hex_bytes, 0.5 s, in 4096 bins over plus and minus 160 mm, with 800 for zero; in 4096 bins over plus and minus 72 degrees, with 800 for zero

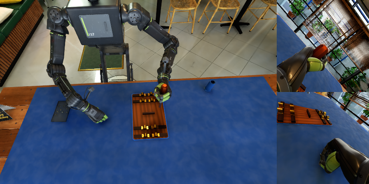R -240 827 345, 16 97 20, 78 0 -63, 0, tips 18 38 106, 19 51 107, 7 44 70, -9 41 63, -21 40 57. L 56 560 312, -75 -5 -67, -67 11 74, 0, tips 35 -64 102, 20 -37 68, 5 -36 68, -9 -32 64, -22 -30 62. Base. Camera 824, -2 85 53, 100 2 0

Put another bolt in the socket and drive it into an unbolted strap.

81E7F6795800800800FFF8018327F280B7E17F58018007DB7F48007D57FE80D7E8800800800800800800FFF800800800800800800800800800800800800800800800800800800
